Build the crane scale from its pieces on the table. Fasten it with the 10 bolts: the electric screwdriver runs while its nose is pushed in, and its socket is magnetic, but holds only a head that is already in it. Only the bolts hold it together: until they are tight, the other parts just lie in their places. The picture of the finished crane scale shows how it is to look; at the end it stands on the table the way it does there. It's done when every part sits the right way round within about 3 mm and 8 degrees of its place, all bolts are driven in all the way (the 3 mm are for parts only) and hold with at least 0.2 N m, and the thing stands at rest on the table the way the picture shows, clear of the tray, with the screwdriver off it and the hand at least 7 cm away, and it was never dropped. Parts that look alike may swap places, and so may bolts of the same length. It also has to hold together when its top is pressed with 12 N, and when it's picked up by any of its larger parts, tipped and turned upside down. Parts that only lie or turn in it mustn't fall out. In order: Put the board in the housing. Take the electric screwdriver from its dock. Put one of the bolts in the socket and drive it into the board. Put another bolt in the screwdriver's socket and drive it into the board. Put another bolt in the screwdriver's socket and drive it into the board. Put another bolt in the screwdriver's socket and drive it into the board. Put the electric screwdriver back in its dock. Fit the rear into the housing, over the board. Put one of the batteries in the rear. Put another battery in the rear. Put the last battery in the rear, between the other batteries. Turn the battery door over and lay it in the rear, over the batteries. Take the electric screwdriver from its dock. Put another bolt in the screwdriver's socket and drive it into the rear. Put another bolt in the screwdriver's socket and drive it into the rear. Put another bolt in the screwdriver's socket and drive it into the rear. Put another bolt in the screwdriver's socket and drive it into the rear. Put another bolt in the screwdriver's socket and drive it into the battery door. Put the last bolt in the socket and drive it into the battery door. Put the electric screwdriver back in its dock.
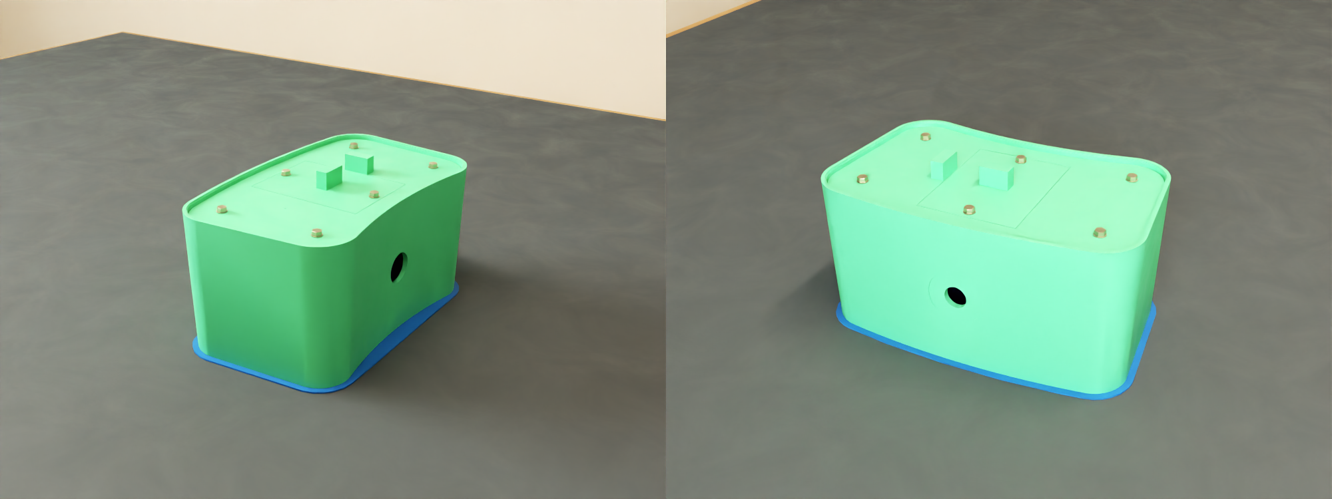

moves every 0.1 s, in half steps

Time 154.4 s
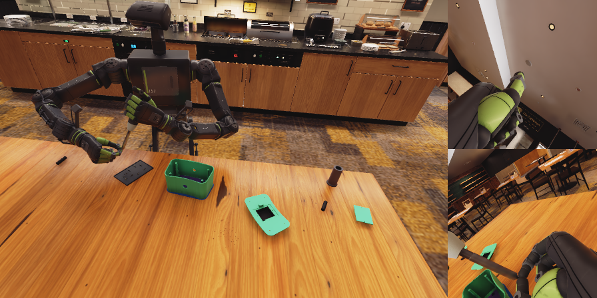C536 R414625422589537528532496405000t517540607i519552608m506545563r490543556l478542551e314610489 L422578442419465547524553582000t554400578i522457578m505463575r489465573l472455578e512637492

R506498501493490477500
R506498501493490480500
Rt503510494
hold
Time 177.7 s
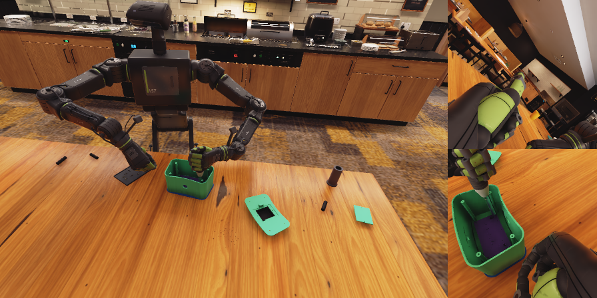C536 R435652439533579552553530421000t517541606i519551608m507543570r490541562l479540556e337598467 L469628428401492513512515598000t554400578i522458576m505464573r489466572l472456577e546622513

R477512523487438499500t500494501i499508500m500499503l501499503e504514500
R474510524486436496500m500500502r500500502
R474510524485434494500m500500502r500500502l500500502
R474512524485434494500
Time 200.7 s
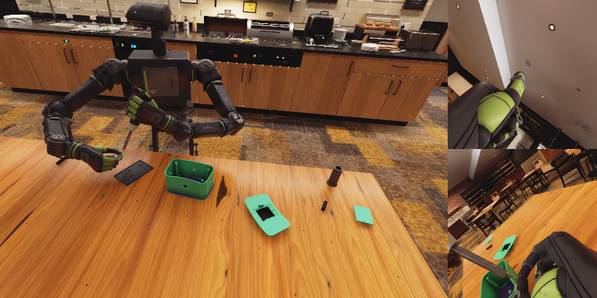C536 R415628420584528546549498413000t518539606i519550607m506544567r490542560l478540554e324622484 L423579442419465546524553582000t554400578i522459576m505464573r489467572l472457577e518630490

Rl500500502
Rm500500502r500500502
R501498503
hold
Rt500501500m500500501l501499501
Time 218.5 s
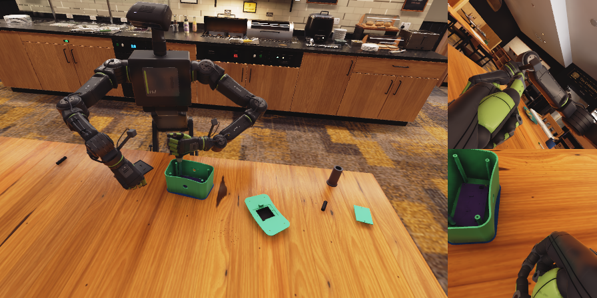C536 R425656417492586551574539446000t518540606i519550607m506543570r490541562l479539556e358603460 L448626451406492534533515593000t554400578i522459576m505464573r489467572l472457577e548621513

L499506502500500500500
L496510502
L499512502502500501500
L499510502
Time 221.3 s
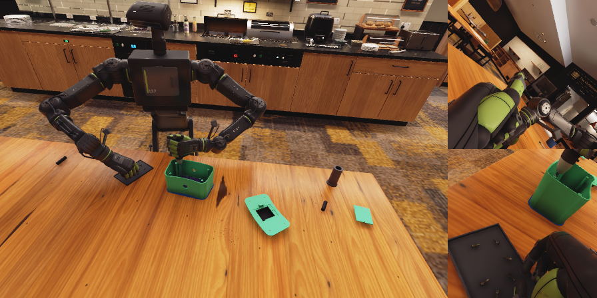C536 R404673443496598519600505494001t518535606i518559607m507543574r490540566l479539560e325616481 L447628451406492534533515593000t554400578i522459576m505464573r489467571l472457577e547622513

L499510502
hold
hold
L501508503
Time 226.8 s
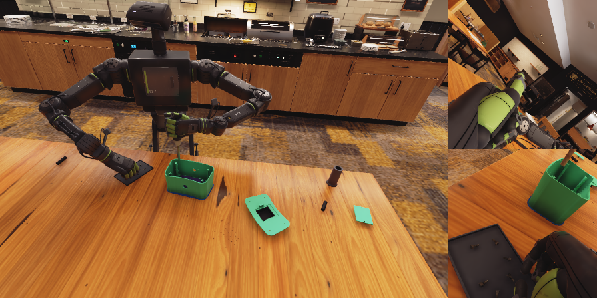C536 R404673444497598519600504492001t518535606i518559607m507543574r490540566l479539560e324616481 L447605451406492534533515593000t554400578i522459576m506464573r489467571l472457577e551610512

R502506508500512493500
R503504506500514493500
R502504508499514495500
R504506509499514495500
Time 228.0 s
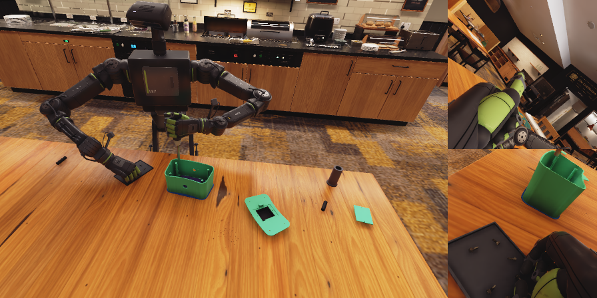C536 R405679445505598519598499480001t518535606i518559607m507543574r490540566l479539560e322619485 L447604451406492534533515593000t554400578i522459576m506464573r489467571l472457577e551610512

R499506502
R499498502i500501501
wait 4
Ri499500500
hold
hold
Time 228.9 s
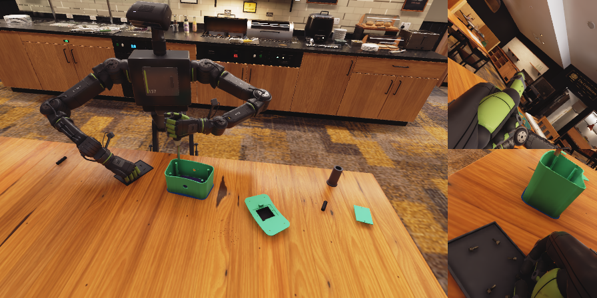C536 R405679445505598518598498480002t518534606i518560608m507543574r490540566l479539560e322619485 L447604451406492534533515593000t554400578i522459576m506464573r489467571l472457577e551610512

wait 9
Ri500501500
hold
Rt500504500i501496500
R501498503
Ri501495500
Rt500502500i500495500
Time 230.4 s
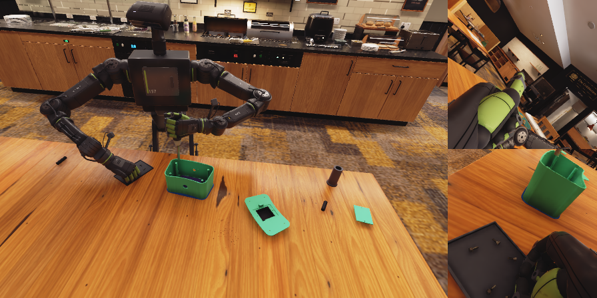C536 R405679445505598519598499480000t518538606i519555608m507543574r490540566l479539560e322619485 L447605451406492534533515593000t554400578i522459576m506464573r489467571l472457577e551610512

Ri500495500
Rt500501500
R499500502i500499500
R499502502t500501499i500498499m500500499r500500499l500500499
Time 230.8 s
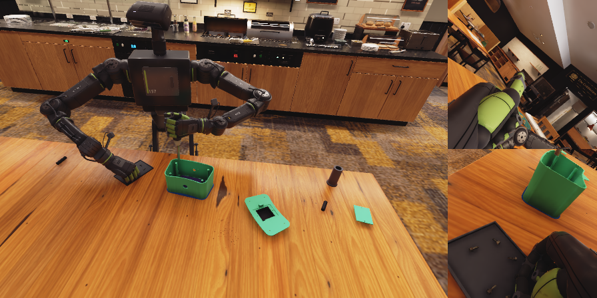C536 R405679445505598518598498480000t518539606i519552608m507543574r490540566l479539560e322620485 L447604451406492534533515593000t554400578i522459576m506464573r489467571l472457577e551610512

R501502503m500500498r500500498l500500498
hold
Rm500500498r500500498l500500498
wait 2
Rm500500499e505532515
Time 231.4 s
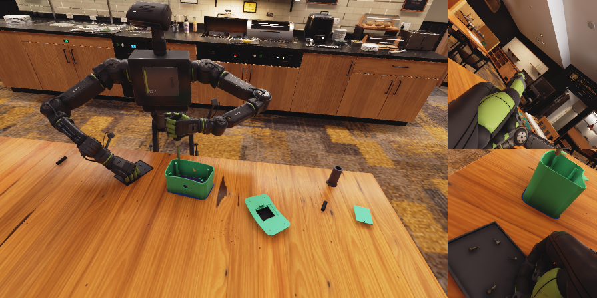C536 R405680445505598518598498480000t518538606i519552608m507543571r490540563l478539557e322620485 L447605451406492534533515593000t554400578i522459576m506464573r489467571l472457577e551610512

Rr500501499
hold
R499502502500500500500
hold
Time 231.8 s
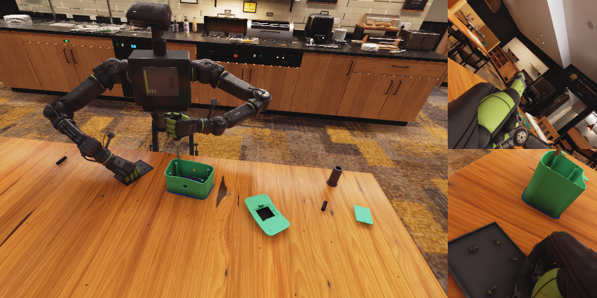C536 R406680445506598519598498480000t518538606i519551608m507543570r490541562l478539557e322624487 L447604451406492534533515593000t554400578i522459576m506464573r489467571l472457577e551610512

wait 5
Rt500501500
hold
hold
hold
hold
R499500502
R499496502
R499490502
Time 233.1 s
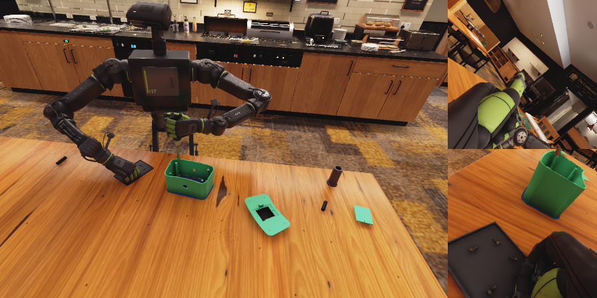C536 R405679445506598519598498480000t518538606i519551608m507543570r490541562l478539557e322624487 L447605451406492534533515593000t554400578i522459576m506464573r489467571l472457577e551610512

R499486502
R497486501t500502499
hold
hold
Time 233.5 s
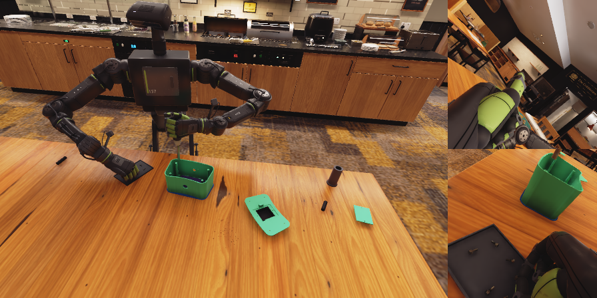C536 R405677445506598519598498480000t518538606i519551608m507543570r490541562l478539557e322623487 L447604451406492534533515593000t554400578i522459576m506464573r489467571l472457577e551610512

hold
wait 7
R501496503
R502480501 L493482500496500502500
R502458501501502498500 L481462496493502508500
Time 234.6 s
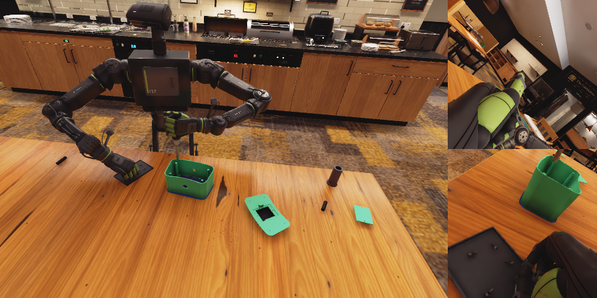C536 R406675445506598519598498479000t518538606i519551608m507543570r490541562l478539557e322622487 L446602451407490534533517593000t554400578i522459576m506464573r489467571l472457577e551610511

R501444487513512494500 L466450491488502516500
R497442466533524487500 L453448486484502523500
R497448454544530480500 L447452483483504525500
R498456452545532475500 L447452483480504525500
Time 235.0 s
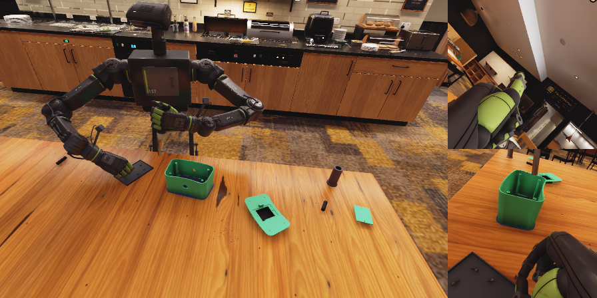C536 R406663438522589540592495461000t518538606i519551608m507543570r490541562l478539557e324620484 L436591447410479539531533589000t554400578i522459576m506465573r489467571l472457577e542618502

R497462454544534473500 L449450484482504527500
R496464456545534471500 L451450485482504527500
R498464457545534471500 L454454487483502525500
R499464455542534472500 L458462489485502521500
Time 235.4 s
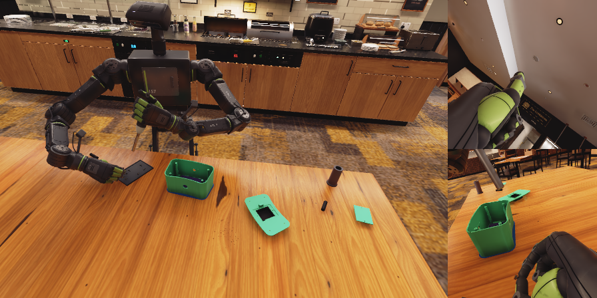C536 R406654428553563557577493436000t518538606i519551608m507543570r490541562l478539557e327623482 L425581443417467545525550583000t554400578i522459576m506465573r489467571l472457577e526626492

R499464458542534469500e511510497 L473474495490502513500
R498466460540534468500 L490486501
R499468462537532469500
R502470466533530468500
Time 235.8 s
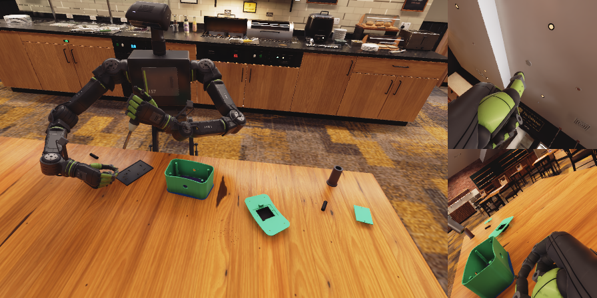C536 R406646418578530555558499418000t518538606i519551608m507543570r490541562l478539557e329626482 L423579443419465546524553581000t554400578i522459576m506465573r489467571l472457577e520628489

R502478478519522479500
R502490492507510492500
R502496501501502498500
hold
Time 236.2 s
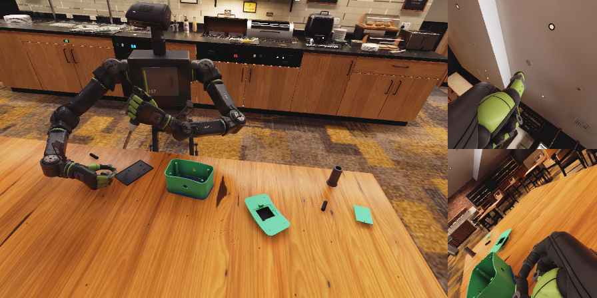C536 R407644416584521550552500414000t518538606i519551608m507543570r490541562l478539557e330629484 L423579443418465546524553581000t554400578i522459576m506465573r489467571l472457577e520628489

hold
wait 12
R508484507498496508500t501504498i501497498
R518464513493490519500t501508496i501494496m500501498r500500498l501501498
R525450517489486526500t502510495i502492495m500500497r500500497
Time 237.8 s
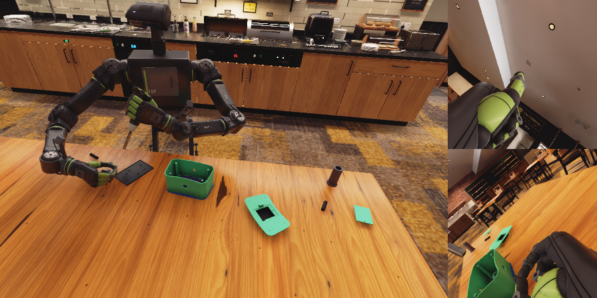C536 R408640417580528553555502416000t518539606i519551608m507544570r490541562l479540556e329625482 L423579443418465546524553582000t554400578i522459576m506465573r489467571l472457577e520628489

R527444518487484530500m500500497l501501498
R527444518489484531500m500500497r500500497l500500498
R525448517490484529500m500500497l500500498
R518462513492488521500m500500497r499501497l500500498
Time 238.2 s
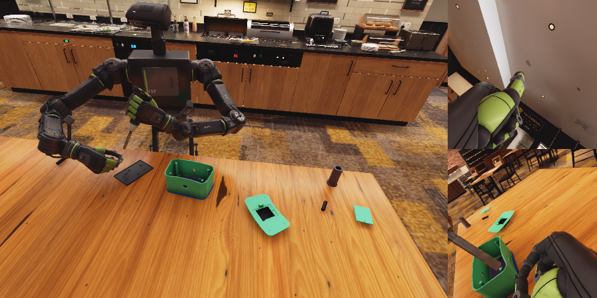C536 R413631420567546558562507422000t518539606i519551608m507544566r490541559l479540554e329614477 L423579443418465546524553581000t554400578i522459576m506465573r489467571l472457577e520628489

R509482508l500501498
R502494504499500502500m500501498
Rr500501499l500501499
hold
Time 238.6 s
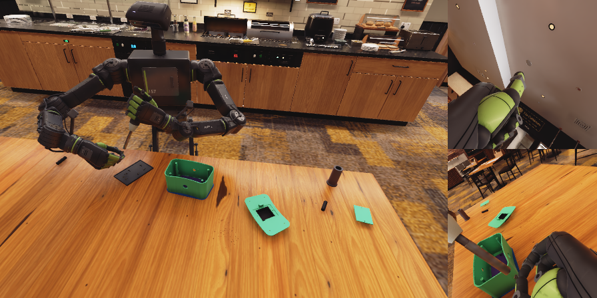C536 R414628422562552559564510424000t518539606i519551608m507545563r490542556l478542551e329612475 L423579443418465546524553582000t554400578i522459576m506465573r489467571l472457577e520628489

Rr500501499
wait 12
R502496504
R505492508507504504500e498486496
R507486509512506507500
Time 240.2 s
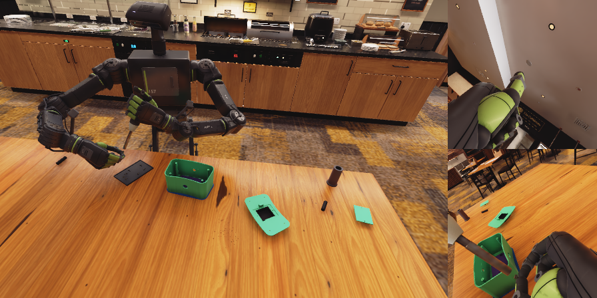C536 R414627422562552559563512424000t518539606i519551608m507545563r490543556l478542551e329611475 L423579443418465546524553582000t554400578i522459576m506465573r489467571l472457577e520628489

R507484509
R504488505502502501500
R501492503
R499494502501500498500
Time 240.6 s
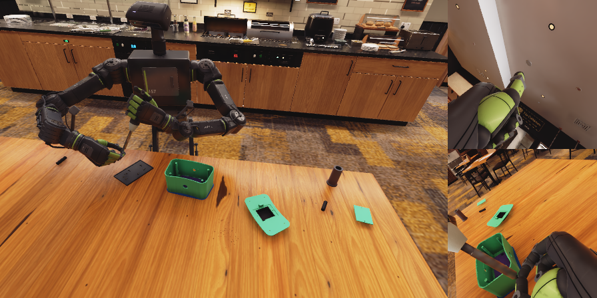C536 R415625423562551560562516423000t518539606i519551608m507545563r490543556l478542551e328609475 L423579443418465546524553581000t554400578i522459575m506465572r489467571l472457577e520628489

R499494502502498497500 Li500500497
R499496502502498492500
R501498503503498483500
R503500502507498476500 Li500500497
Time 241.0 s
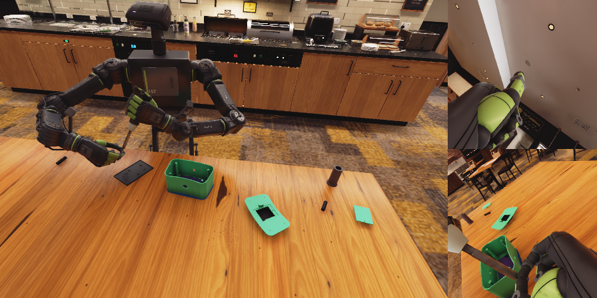C536 R415625423565545562564513424000t518539606i519551608m507545563r490543556l478542551e329612476 L423579443419465547524553581000t554400578i522459575m506465572r489467571l472457577e520628489

R505500503508496475500
R505500503507496476500
R505498503504498486500 Li500500496
hold
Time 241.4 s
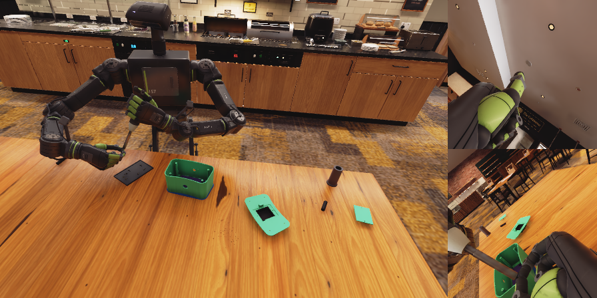C536 R415625423569531565567506426000t518539606i519551608m507545563r490543556l478542551e331618476 L423579443419465546524553581000t554400578i522460575m506465572r489467571l472457577e520628489

hold
hold
Rt501510494
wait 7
R501498503t501508495i501493496
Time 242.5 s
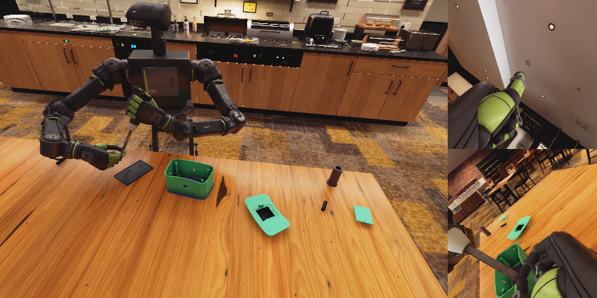C536 R415625423569531565567506426000t518539606i519551608m507545563r490543556l478542551e331618476 L423579443418465546524553581000t554400578i521460575m506465572r489467571l472457577e520628489

Rt501506496i501495497
R501500503t501505497i501496498
R499502502t500504497i500497498
R497506501t500503498i500498499m500500501r500500501
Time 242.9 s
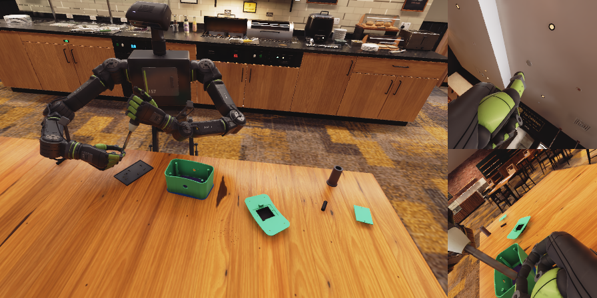C536 R415625423569531565567506426000t518539606i519551608m507545563r490543556l478542551e331618476 L423579443419465546524553582000t554400578i521460575m506465572r489467571l472457577e520628489

R494514499m500500502r500499502l501499501
R491514499m500499503r500499503l501499502
R496506500t500501500m500499503r500499503l501499502
R501502503m499500503l500499502
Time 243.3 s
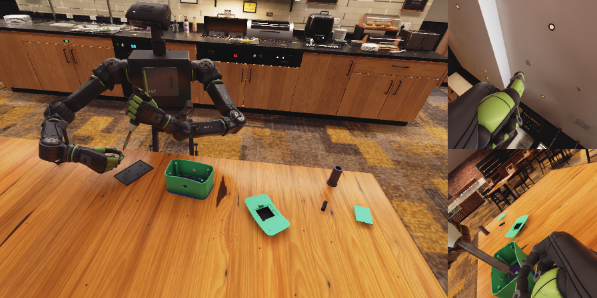C536 R414628422569531565567506426000t518540606i519551608m507544566r490542559l479541553e331619477 L423579443419465546524553582000t554400578i521460575m506465572r489467571l472457577e520628489

Rr500500502l500500502
Rm500500502r500500502l500500502
hold
Rm500500502
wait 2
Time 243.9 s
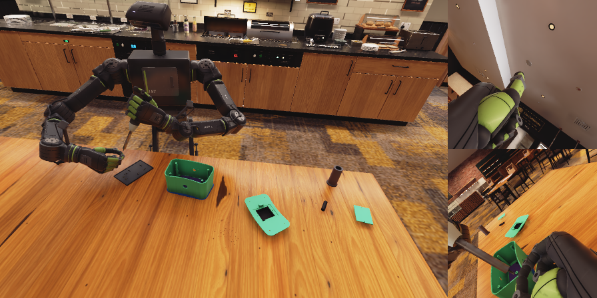C536 R414628422569531565567506426000t518540606i519551608m507544569r490541561l479540555e331619477 L423579443418465546524553581000t554400578i521460575m506465572r489467571l472457577e520628489

Rr500499501
hold
Rl500499501
hold
Rm500500501
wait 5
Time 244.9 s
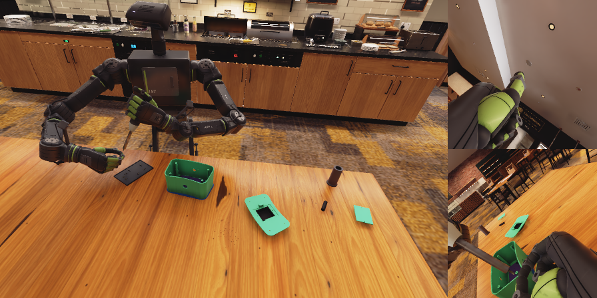C536 R414628422569531565567506426000t518540606i519551608m506544570r490540562l478539556e331619477 L423579443418465546524553581000t554400578i521460575m506465572r489467571l472457577e520628489

hold
hold
hold
hold
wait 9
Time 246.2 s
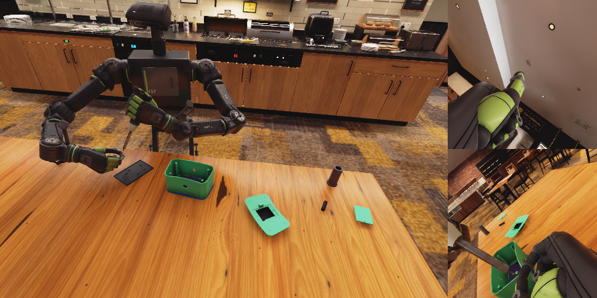C536 R414628422569531565567506426000t518540606i519551608m506544570r490540562l478539556e331619477 L423579443418465546524553581000t554400578i521460575m506465572r489467571l472457577e520628489

hold
hold
hold
hold
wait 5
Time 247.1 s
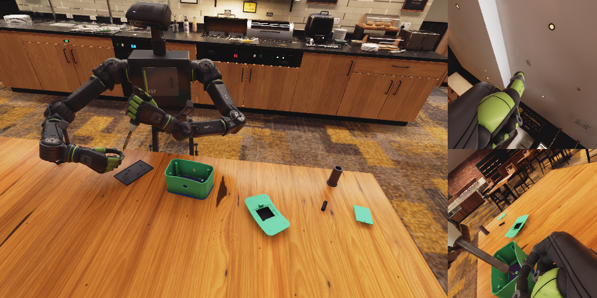C536 R414628422569531565567506426000t518540606i519551608m506544570r490540562l478539556e331619477 L423579443418465546524553581000t554400578i521460575m506465572r489467571l472457577e520628489

hold
hold
hold
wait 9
L503496502
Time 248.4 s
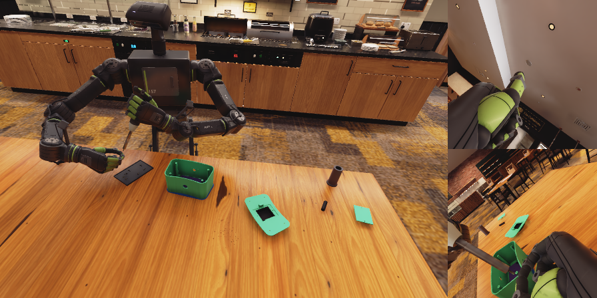C536 R414628422569531565567506426000t518540606i519551608m506544570r490540562l478539556e331619477 L423579443418465546524553581000t554400578i521460575m506465572r489467571l472457577e520628489

R512508503497498510500 L519492504501498498500
R527522502491498523500 L540488507504494493500
R537528504488498532500 L566500506510490487500
R539530505489498535500 L585518502513486482500
